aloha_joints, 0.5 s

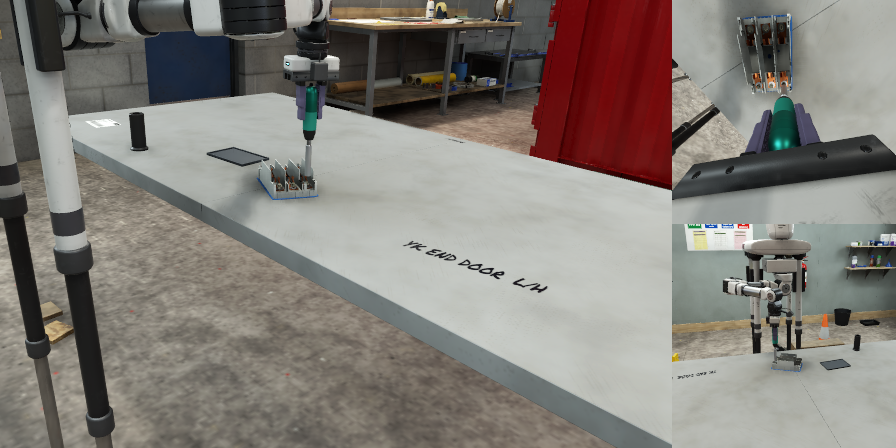R joints 76 96 -89 116 -84 89 -36, 656 -137 946, -1 1 -100, 97 -26 -1, 30. Torso joints 657. Base. Camera -194 -1081 1210, 65 65 -38, 72 -70 4
[1.334, 1.667, -1.547, 2.019, -1.459, 1.554, -0.625, 0.28, 0.657, 0.000, 0.000, 0.000]

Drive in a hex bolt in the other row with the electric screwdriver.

[1.329, 1.654, -1.570, 2.025, -1.481, 1.538, -0.617, 0.00, 0.657, 0.000, 0.000, 0.000]
